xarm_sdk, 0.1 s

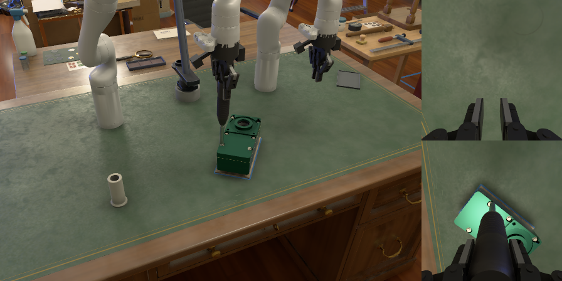R 444 -55 279, 0 0 -100, -100 0 0, 35. L 385 318 221, 0 0 -100, -99 16 0, 17. Camera 1319 -482 829, -73 32 -60, 40 91 0
right.set_servo_cartesian([444.2, -55.2, 278.8, 179.7, -0.2, -89.9])
right.set_gripper_position(352)
left.set_servo_cartesian([385.3, 318.2, 221.0, -179.8, 0.0, -99.1])
left.set_gripper_position(173)

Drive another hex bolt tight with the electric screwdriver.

right.set_servo_cartesian([445.5, -57.8, 269.3, 180.3, -0.6, -90.1])
right.set_gripper_position(255)
left.set_servo_cartesian([385.3, 318.2, 220.9, -179.8, 0.0, -99.1])
